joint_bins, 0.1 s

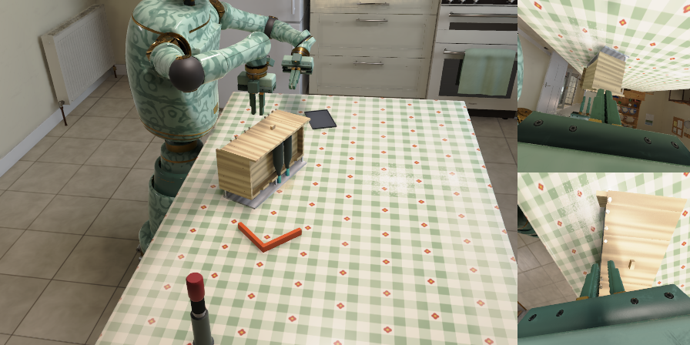R joints 124 63 -106 134 -112 105 -49, 371 -250 984, -1 -1 -100, 100 -9 -1, 16. L joints 68 47 -67 112 127 -57 -35, 441 36 951, -8 -87 -48, 100 -9 0, 2. Torso joints 268. Base. Camera 699 -1741 1723, -18 82 -54, 98 19 -4

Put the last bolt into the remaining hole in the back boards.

131 111 131 120 136 126 137 36 133 129 128 130 129 127 132 0 122 128 128 128
